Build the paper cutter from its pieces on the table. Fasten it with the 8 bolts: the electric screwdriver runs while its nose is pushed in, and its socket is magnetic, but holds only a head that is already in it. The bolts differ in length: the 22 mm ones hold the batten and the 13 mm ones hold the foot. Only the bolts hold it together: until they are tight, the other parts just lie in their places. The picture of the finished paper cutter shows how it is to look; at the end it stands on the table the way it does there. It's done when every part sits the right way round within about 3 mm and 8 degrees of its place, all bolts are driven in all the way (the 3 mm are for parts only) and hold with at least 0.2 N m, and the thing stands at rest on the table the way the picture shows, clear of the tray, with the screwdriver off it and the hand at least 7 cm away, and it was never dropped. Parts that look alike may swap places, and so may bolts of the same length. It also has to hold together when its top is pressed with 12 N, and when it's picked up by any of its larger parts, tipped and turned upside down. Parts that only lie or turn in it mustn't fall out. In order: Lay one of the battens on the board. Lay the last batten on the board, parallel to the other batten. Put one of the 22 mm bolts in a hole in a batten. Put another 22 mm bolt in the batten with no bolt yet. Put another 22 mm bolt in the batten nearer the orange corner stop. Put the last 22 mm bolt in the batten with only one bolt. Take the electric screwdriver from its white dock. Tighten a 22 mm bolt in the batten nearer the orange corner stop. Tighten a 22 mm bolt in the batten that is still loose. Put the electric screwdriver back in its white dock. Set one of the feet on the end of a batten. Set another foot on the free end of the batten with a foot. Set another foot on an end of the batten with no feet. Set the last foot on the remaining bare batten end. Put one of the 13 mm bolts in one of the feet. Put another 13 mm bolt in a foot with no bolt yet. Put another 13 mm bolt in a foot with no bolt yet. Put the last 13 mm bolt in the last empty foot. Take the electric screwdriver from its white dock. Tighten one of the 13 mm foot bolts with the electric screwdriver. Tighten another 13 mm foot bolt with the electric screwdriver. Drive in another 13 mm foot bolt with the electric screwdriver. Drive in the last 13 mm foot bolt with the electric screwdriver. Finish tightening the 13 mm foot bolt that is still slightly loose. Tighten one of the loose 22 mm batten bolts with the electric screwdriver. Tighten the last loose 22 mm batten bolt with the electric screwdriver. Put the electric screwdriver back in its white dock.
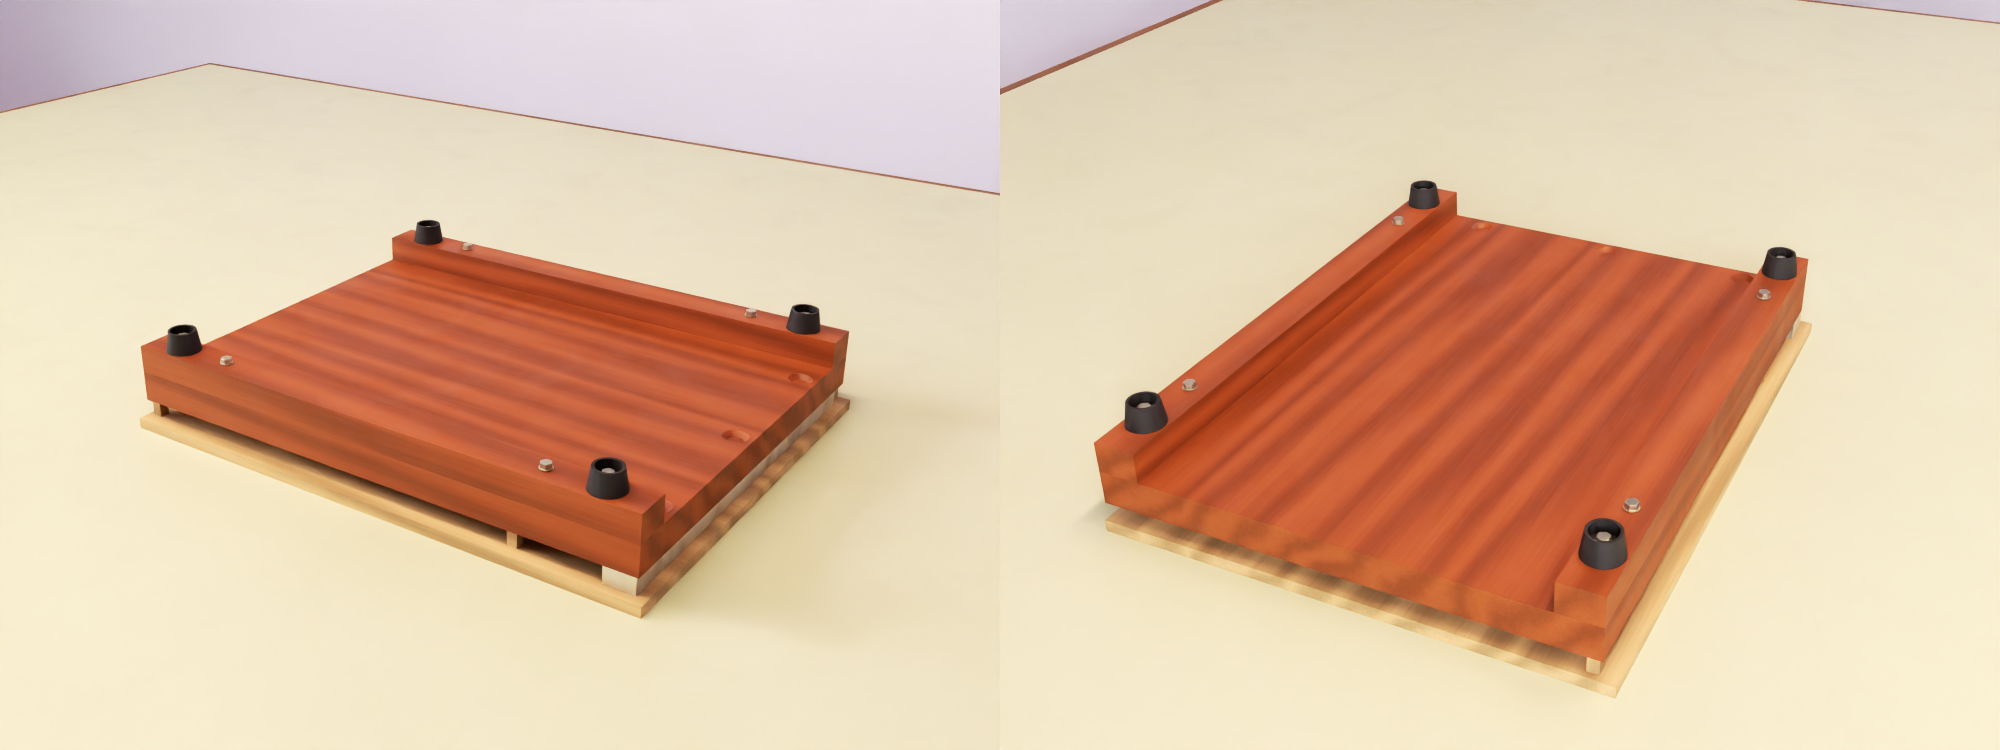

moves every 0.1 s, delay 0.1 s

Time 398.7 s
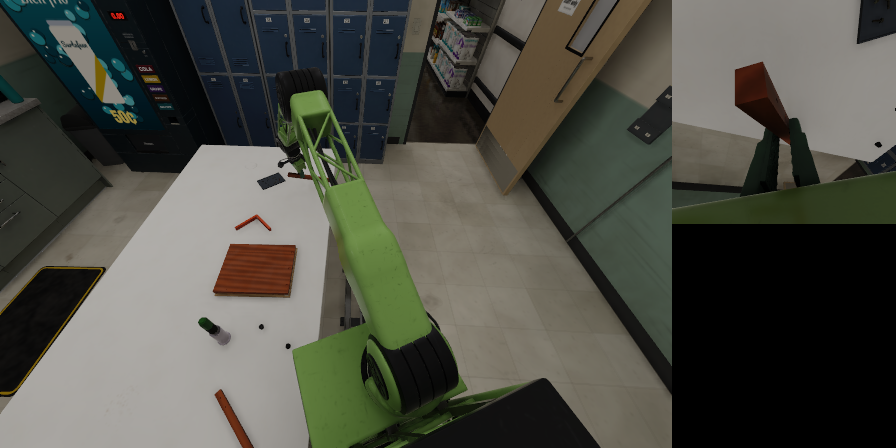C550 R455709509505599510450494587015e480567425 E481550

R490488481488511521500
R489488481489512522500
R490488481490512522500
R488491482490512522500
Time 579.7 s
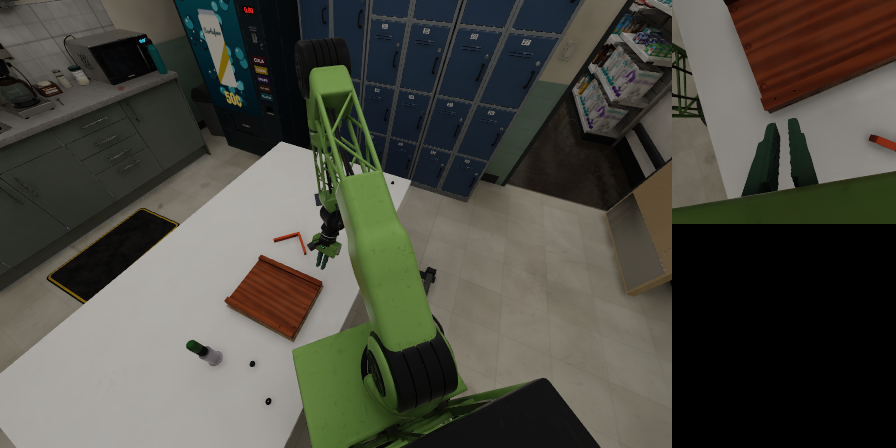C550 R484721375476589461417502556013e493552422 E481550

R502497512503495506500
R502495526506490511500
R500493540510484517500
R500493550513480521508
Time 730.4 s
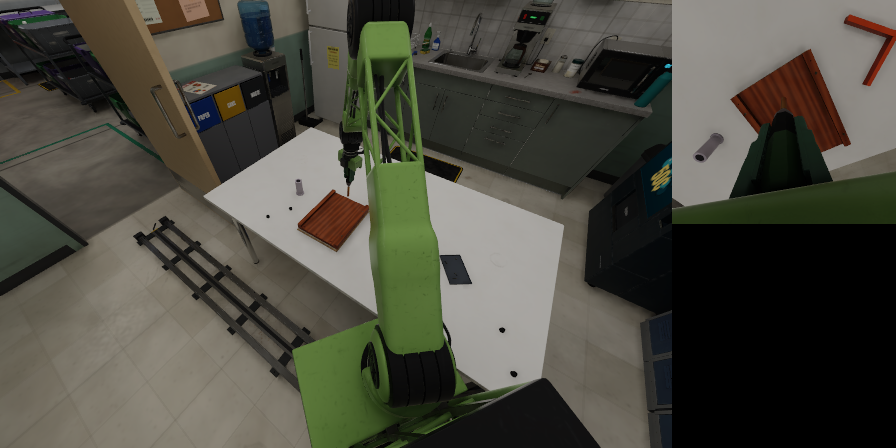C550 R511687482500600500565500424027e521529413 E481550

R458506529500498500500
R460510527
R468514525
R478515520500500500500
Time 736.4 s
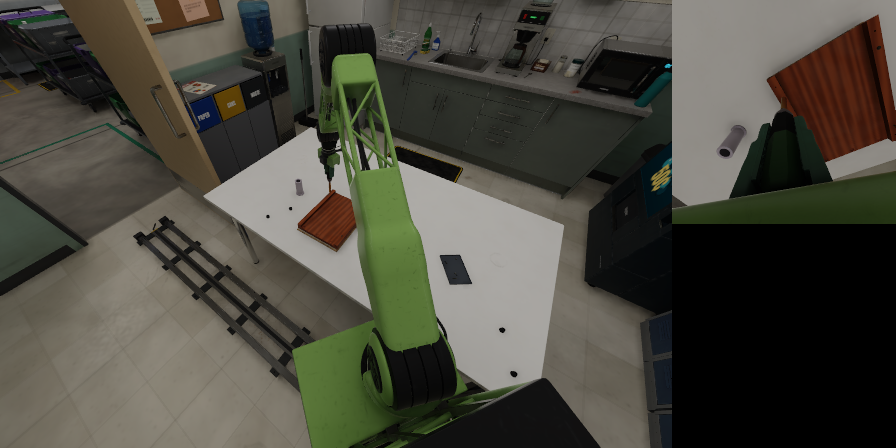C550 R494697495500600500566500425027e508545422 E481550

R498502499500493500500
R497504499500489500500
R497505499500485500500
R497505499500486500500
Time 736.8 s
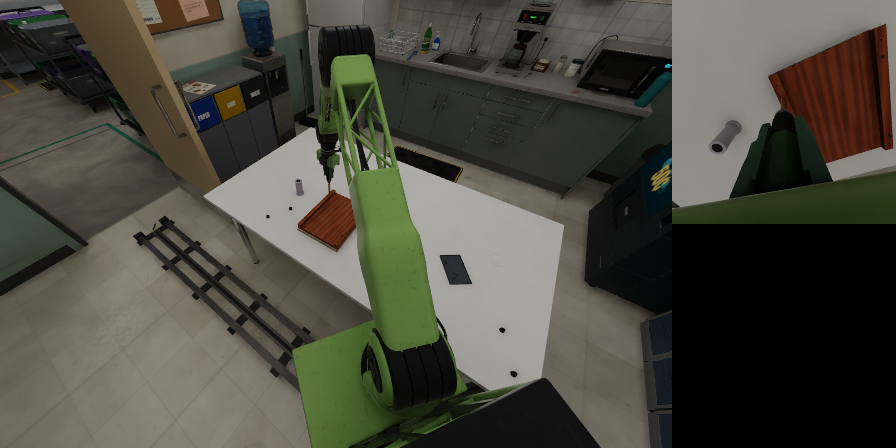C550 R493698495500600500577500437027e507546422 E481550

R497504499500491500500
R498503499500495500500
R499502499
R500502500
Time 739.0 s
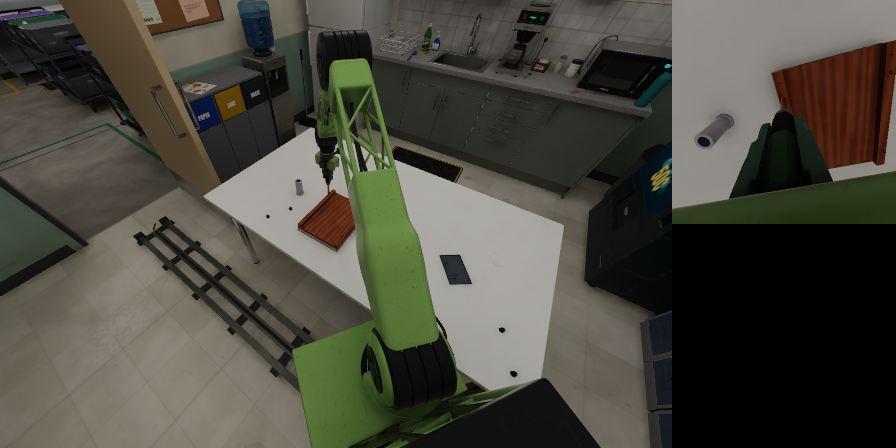C550 R492702495500600501583500444027e506549424 E481550

hold
R500504500
hold
hold
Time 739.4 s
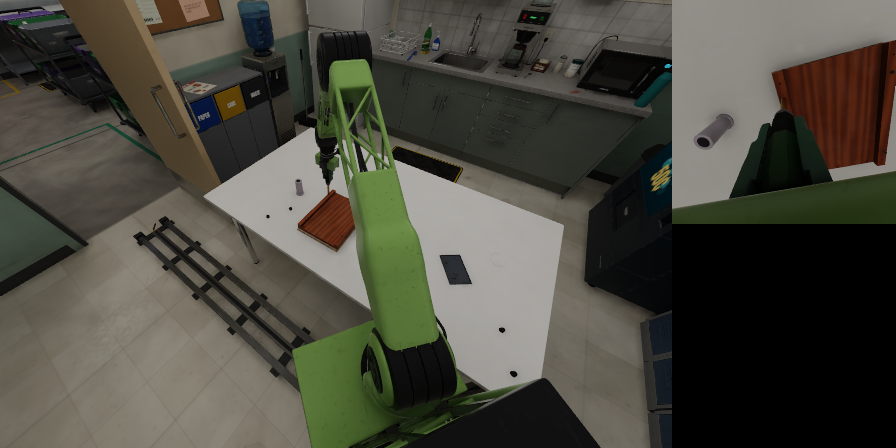C550 R492702495500600500583500444027e506549424 E481550

hold
hold
hold
hold
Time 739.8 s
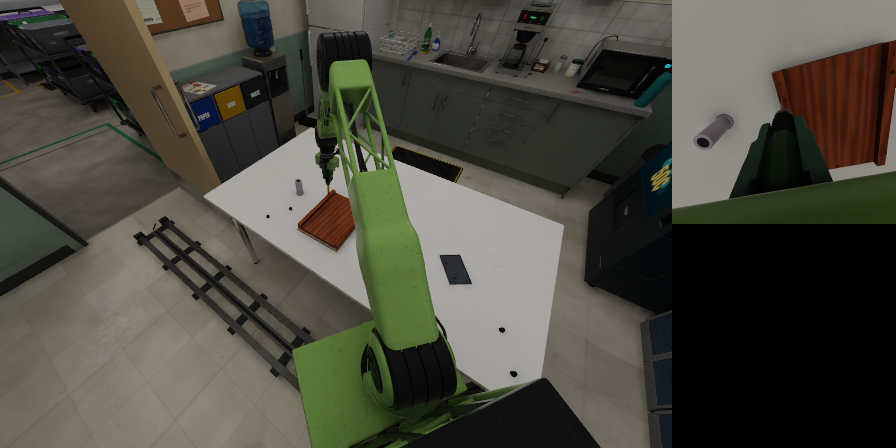C550 R492702495500600500583500444027e506549424 E481550

R499504500
hold
R500504500
hold
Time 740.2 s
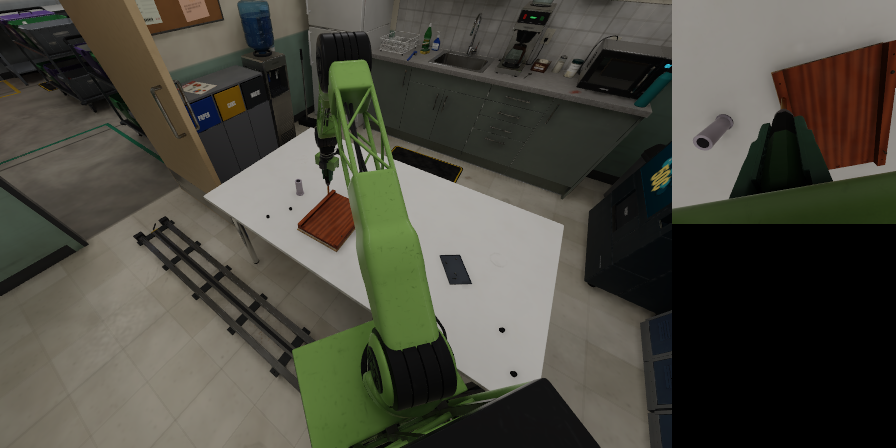C550 R492703495501600500583499444027e506549424 E481550

hold
R500504500
hold
hold
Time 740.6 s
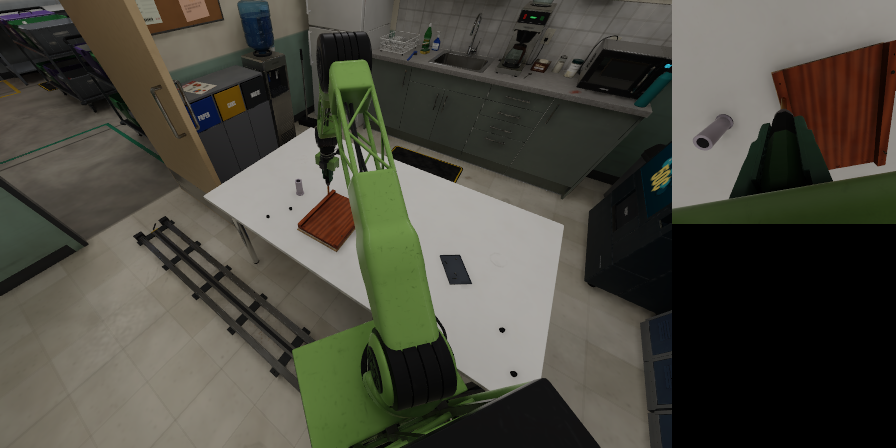C550 R492703495500600500583500444027e506549424 E481550

R500503499
R500504499
hold
hold
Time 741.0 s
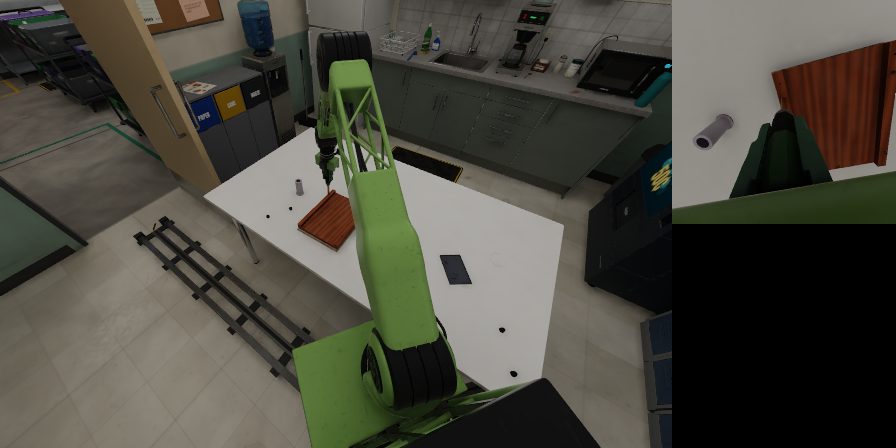C550 R492703495500600501583500444027e506549424 E481550

R500503499
hold
hold
R500504500
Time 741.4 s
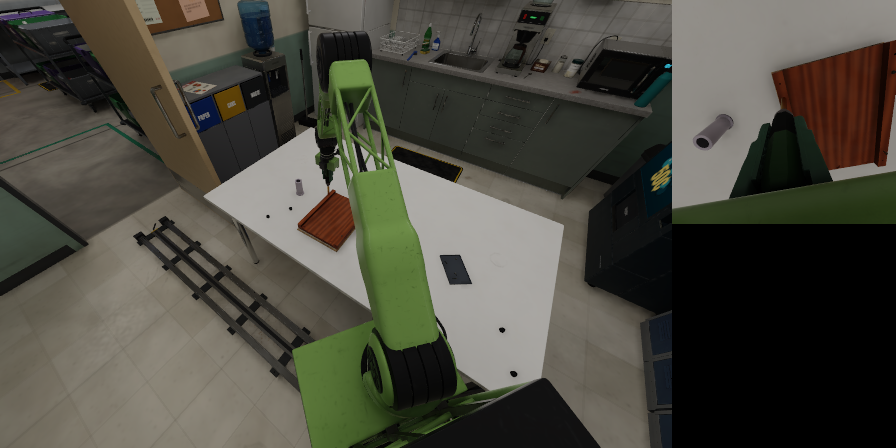C550 R492703495500600501583500444027e506549424 E481550

hold
R500504500
hold
hold
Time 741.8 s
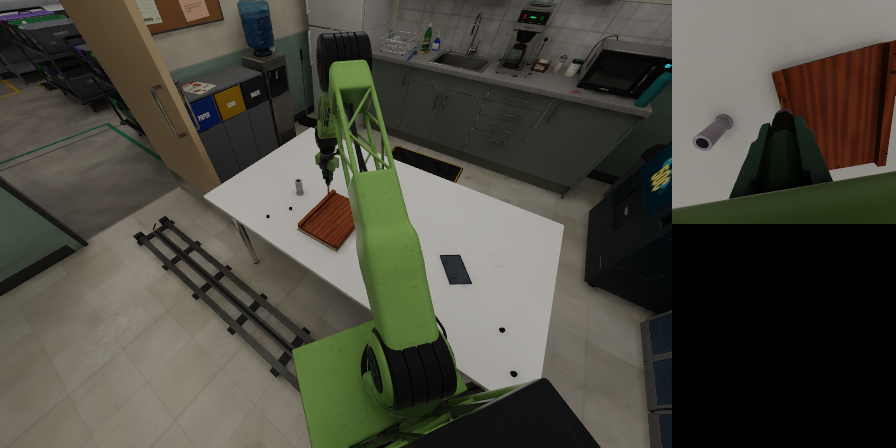C550 R492703495500600500583500444027e506549424 E481550

hold
hold
hold
R500504499
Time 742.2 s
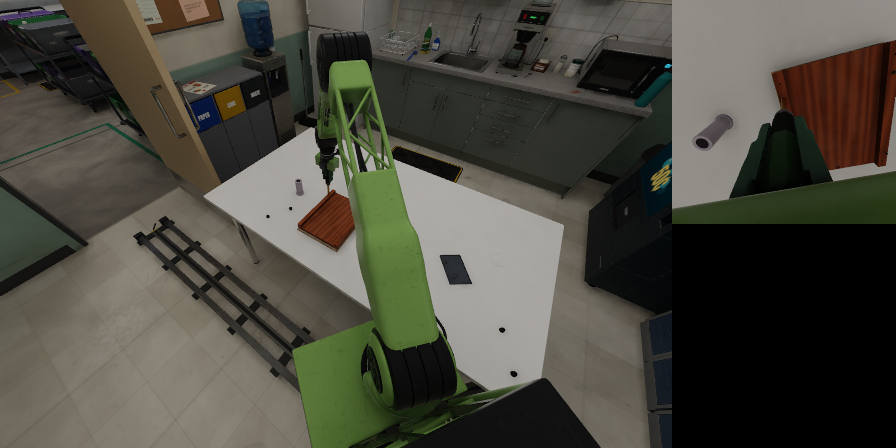C550 R492703495500600500583500444027e506549424 E481550

hold
R500504500
hold
hold
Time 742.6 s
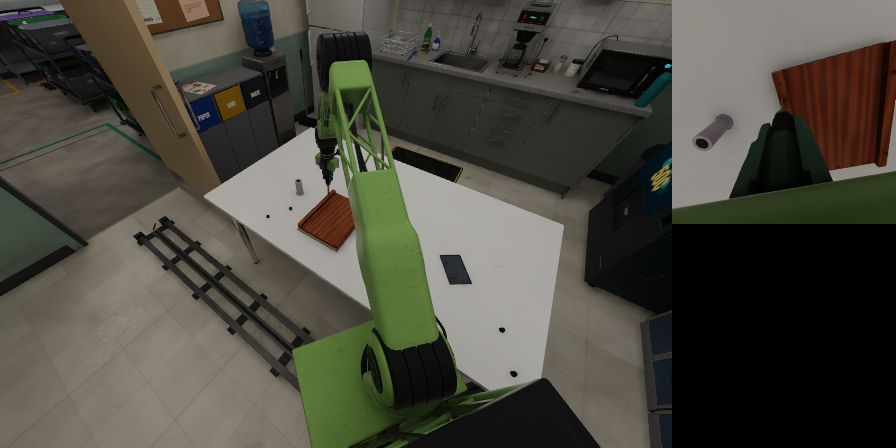C550 R492703495500600500583500444027e506550424 E481550

hold
hold
R499504500
hold
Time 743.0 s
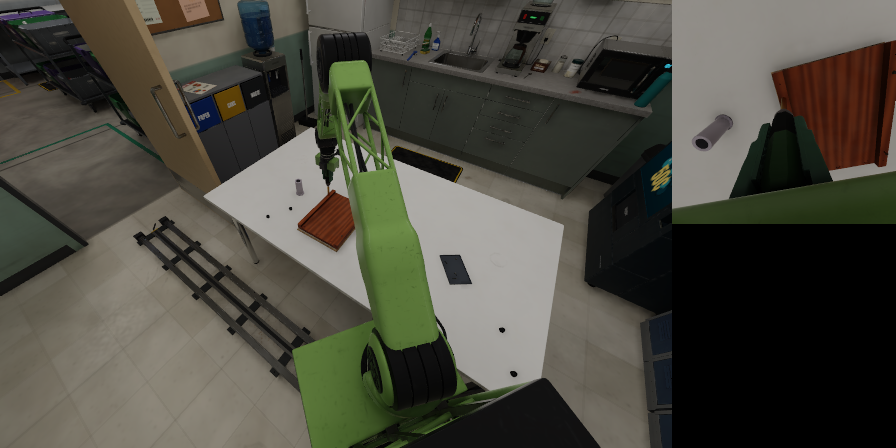C550 R492703495500600500583500444027e506550424 E481550

hold
R500504500
hold
hold
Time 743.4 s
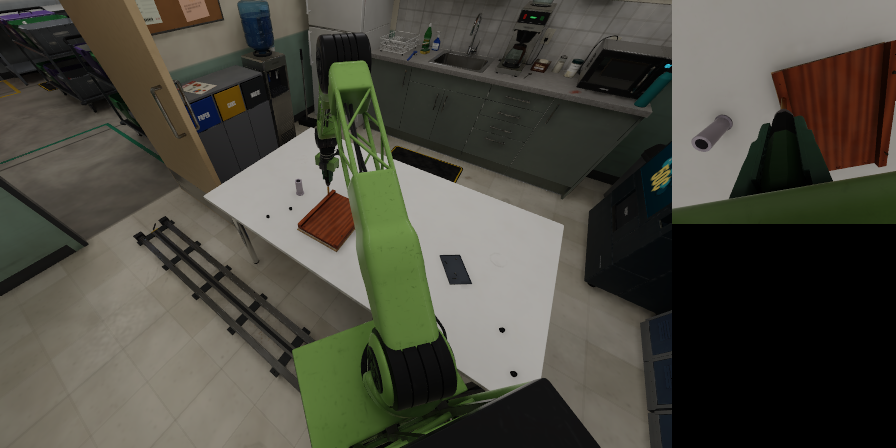C550 R492704495501600500583500444027e506550424 E481550

hold
R500504500
hold
R500504500
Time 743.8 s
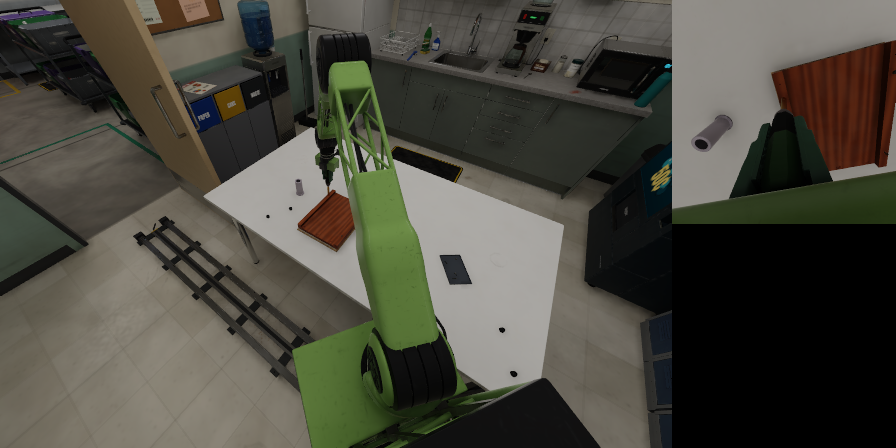C550 R492704495500600500583500444027e506550424 E481550

hold
R500504500
hold
hold
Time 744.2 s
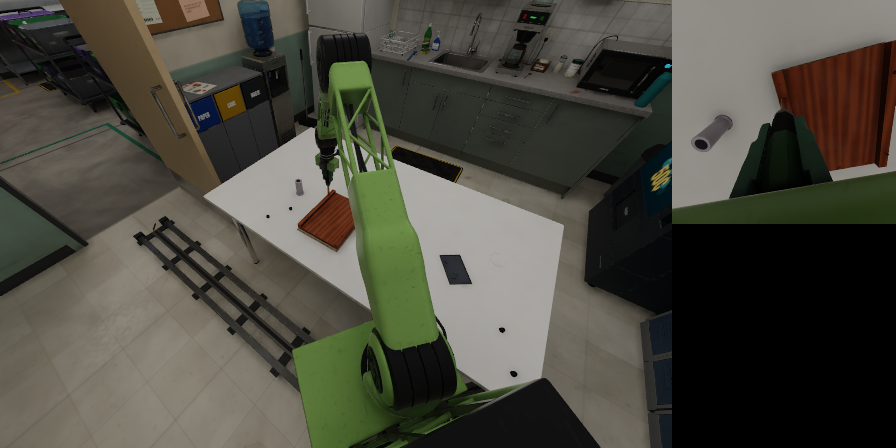C550 R492704495500600500583500444027e506550424 E481550

hold
hold
hold
hold
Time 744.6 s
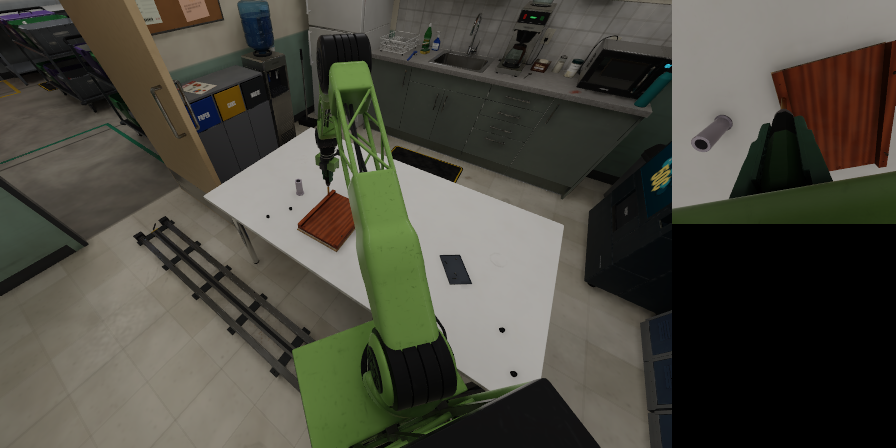C550 R492704495500600500583500444027e506550424 E481550

hold
hold
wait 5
R500502500
R500499500
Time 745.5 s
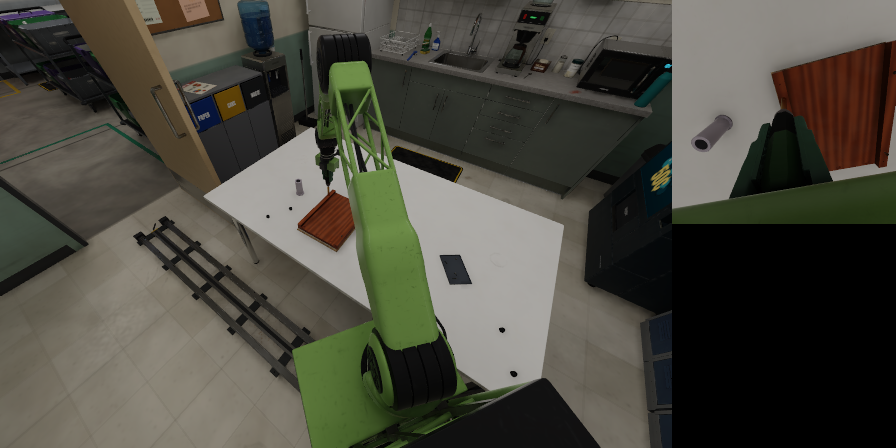C550 R492704495500600500583500444027e506550424 E481550

R500497500
R500495500
R500489500
R500481500
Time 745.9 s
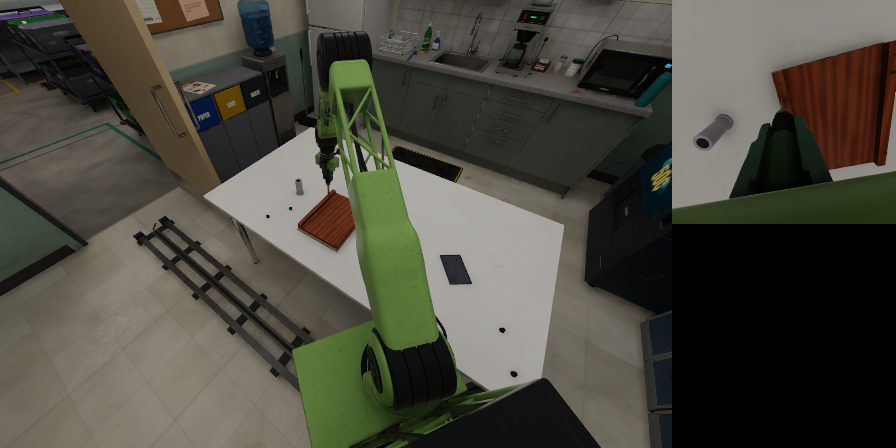C550 R492700495500600500583500444027e506548423 E481550

R499479500
R499482500
R500487500
hold
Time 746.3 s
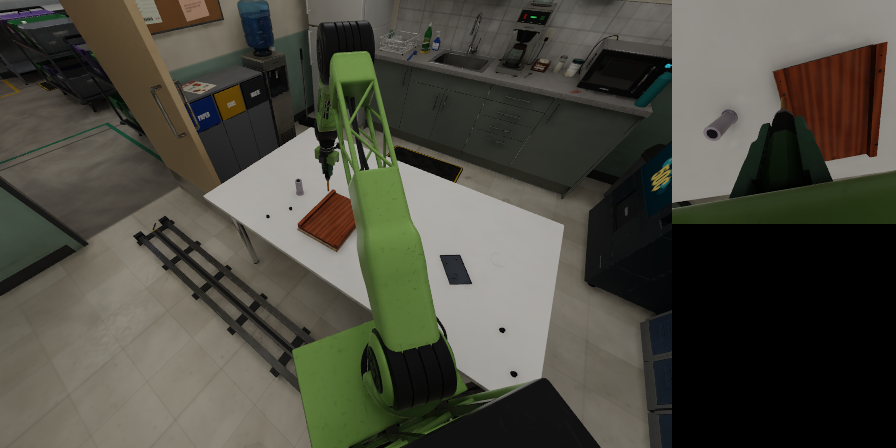C550 R492693495500600500583500444027e507543420 E481550

R500500500
hold
hold
hold
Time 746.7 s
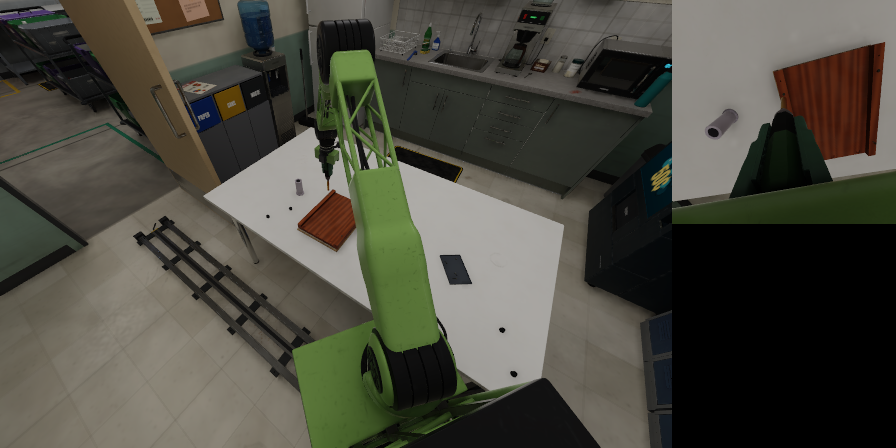C550 R492693495500600500583500444027e507543420 E481550

hold
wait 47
R495496502500499500500
R487491506500498500500
R475484511500496500500
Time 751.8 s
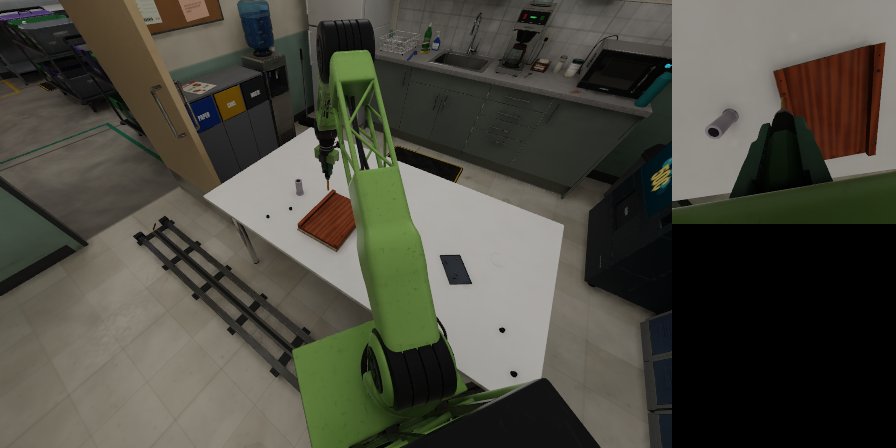C550 R490692496500600500584500445027e505543420 E481550

R464479516500494500500
R456480520500493500500
R454485521500493500500
R453490522500493500500
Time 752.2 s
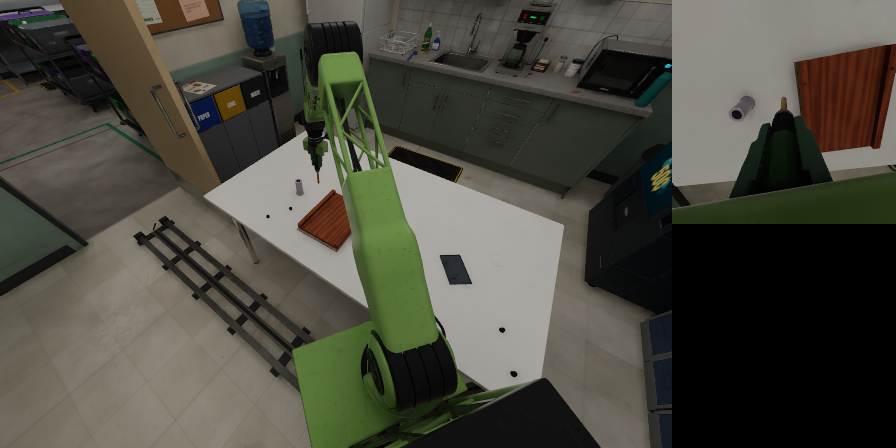C550 R471684505501600499589499454027e495546419 E481550

R452494522501493501500
R457501518500494501500
R466507513500495500500
R479511507
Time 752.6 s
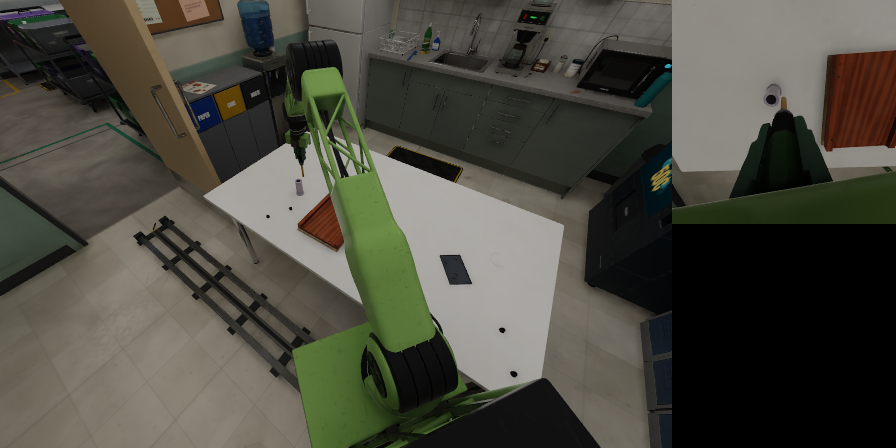C550 R452684513501600499593499463027e484557422 E481550

R491512502
R499509499
R500505499
R500502499
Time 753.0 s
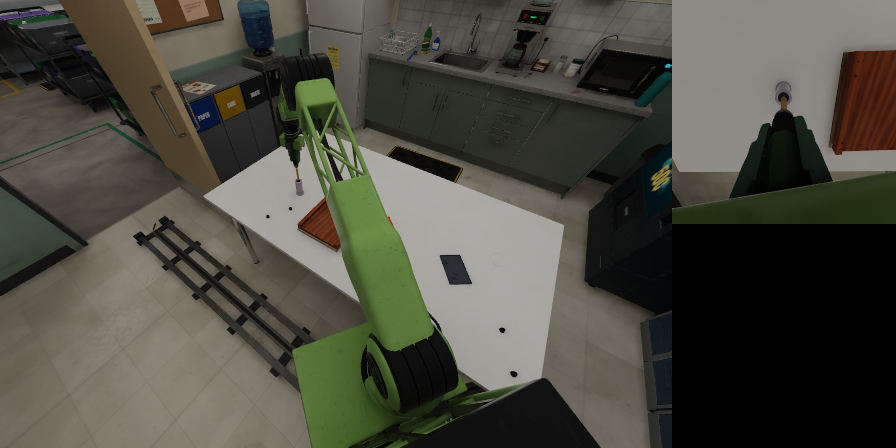C550 R450688513500600500593500463027e483560423 E481550

hold
R501499500
hold
hold
hold
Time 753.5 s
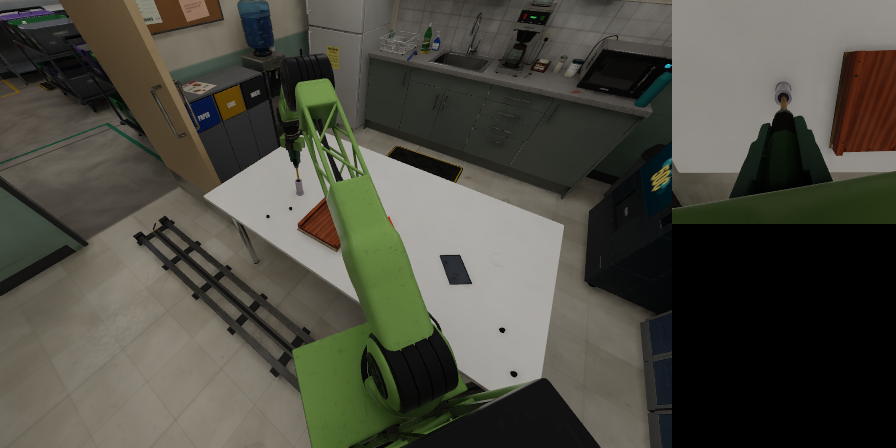C550 R450689513500600500593500463027e483560423 E481550

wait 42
R500502500
R500505500
R499510500
R499516500
R499522500500499500500
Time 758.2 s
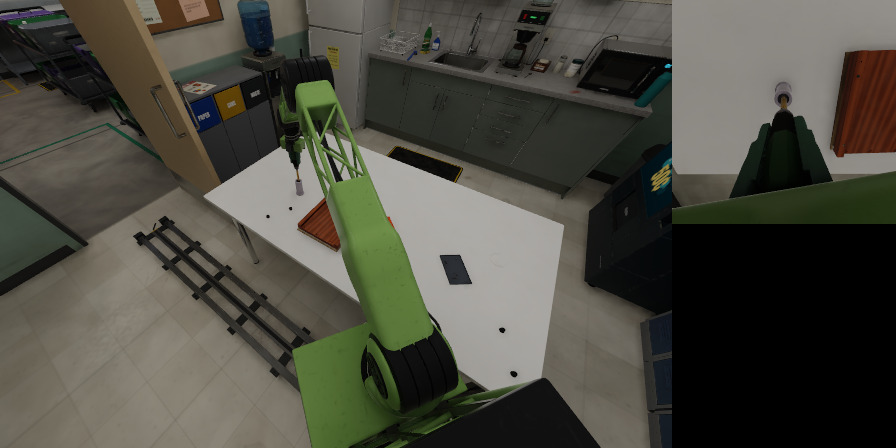C550 R450692513500600500593500463027e482564424 E481550

R499525500
R500526500
R500528500
R500525500
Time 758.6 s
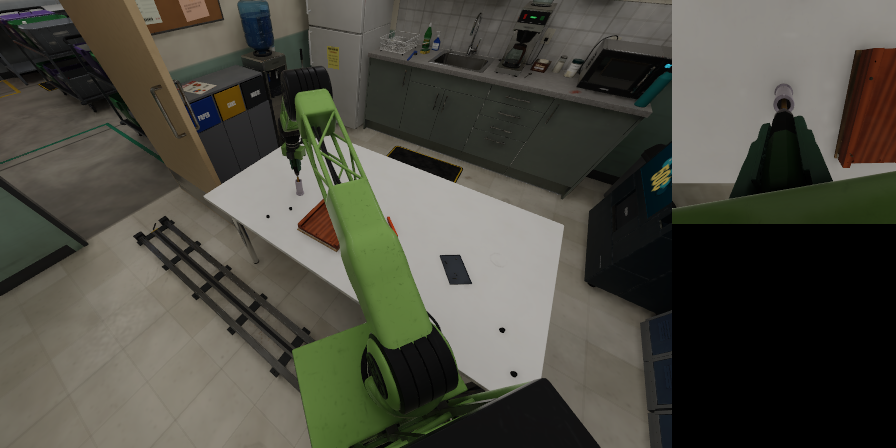C550 R450704513500600500593499464027e481572427 E481550

R500519499
R500513499
R500509500
R499505500
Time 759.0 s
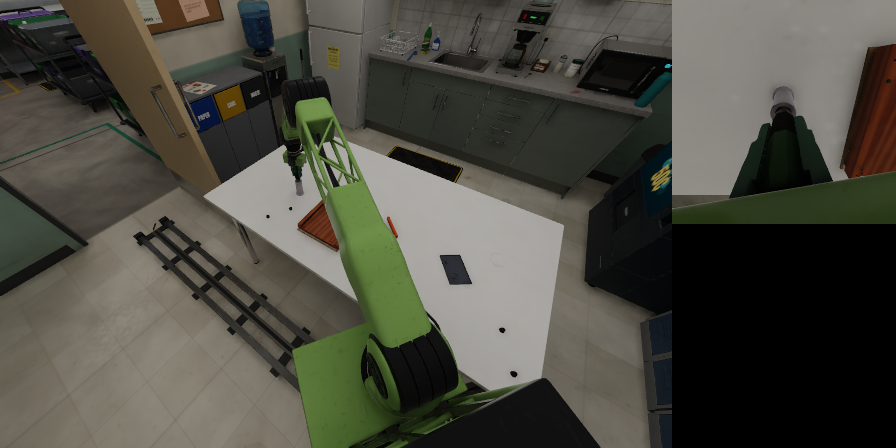C550 R450713513500600500593500464027e480576429 E481550

R499502500
hold
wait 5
R499501500500500500521
hold
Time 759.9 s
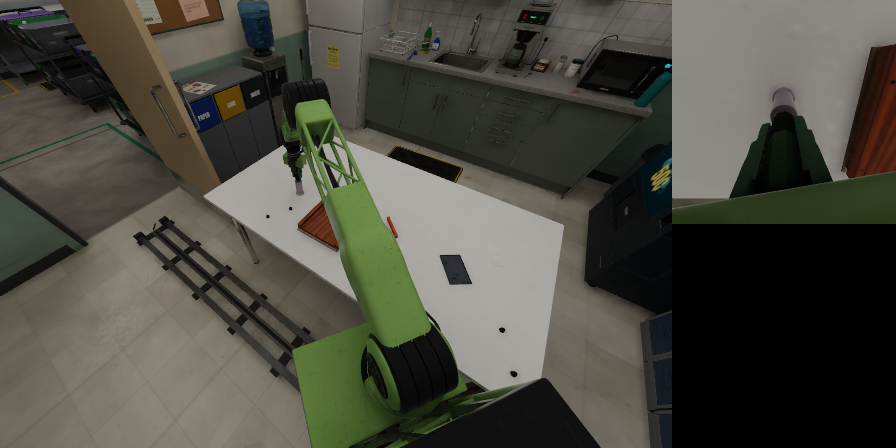C550 R450713513501600500593499464027e480577429 E481550

hold
hold
hold
hold
